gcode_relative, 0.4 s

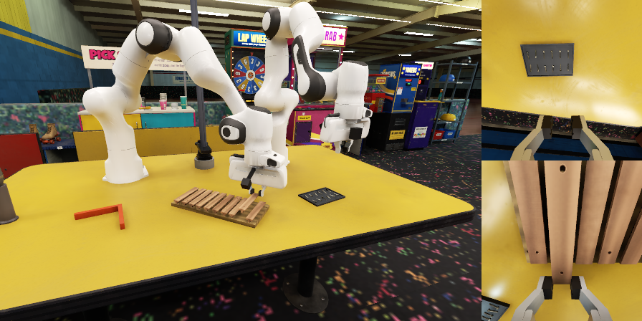R 456 107 49, -1 0 -100, -67 -74 1, 20. L 495 410 190, 0 0 -100, -18 98 0, 22. Camera 1155 -174 401, -91 29 -30, 30 95 1

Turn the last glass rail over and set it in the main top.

T1 G91 G1 X0.5 Y0.5 Z-18.2 A0.0 B0.0 C0.0 S0.0
